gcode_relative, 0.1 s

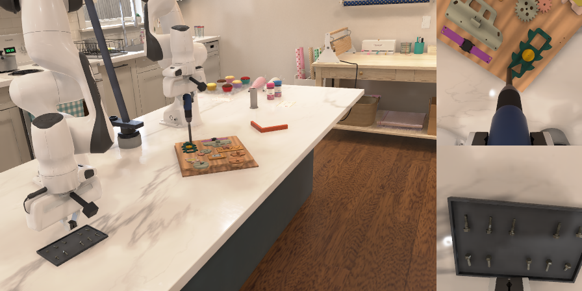R 375 -617 52, 0 0 -100, -4 -100 0, 2. L 270 75 200, 0 0 -100, -21 -98 0, 35. Camera 1167 -1151 567, -50 80 -35, 86 51 -6

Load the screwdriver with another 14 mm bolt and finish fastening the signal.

T1 G91 G1 X0.0 Y0.0 Z0.0 A0.0 B0.0 C0.0 S0.0
T2 G91 G1 X0.0 Y0.0 Z0.0 A0.0 B0.0 C0.0 S24.6
